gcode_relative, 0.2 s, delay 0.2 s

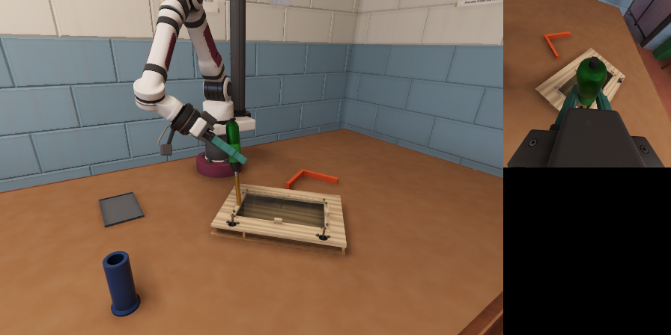R 319 -94 172, 27 72 -64, 96 -16 22, 31. Camera 873 -397 426, -78 48 -40, 52 86 2

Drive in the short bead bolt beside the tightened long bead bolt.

G91 G1 X1.0 Y-0.4 Z1.0 A-2.2 B2.9 C5.7 S0.0
